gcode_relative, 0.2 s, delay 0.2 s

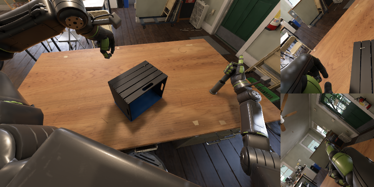R 720 -249 217, 49 87 9, 86 -50 9, 0, tips 55 100 78, 22 33 63, 5 31 59, -11 29 57, -29 44 72. L 433 290 318, 1 -1 -100, -98 -17 -1, 2, tips 18 -35 106, 18 -60 108, 6 -44 74, -10 -40 66, -21 -39 59. Base. Camera 92 26 593, 56 20 -81, 35 -94 0

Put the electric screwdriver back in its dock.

T1 G91 G1 X0.1 Y-0.2 Z-3.3 A0.0 B0.0 C0.0 S0.1
T2 G91 G1 X0.0 Y0.0 Z0.0 A0.0 B0.0 C0.0 S1.7
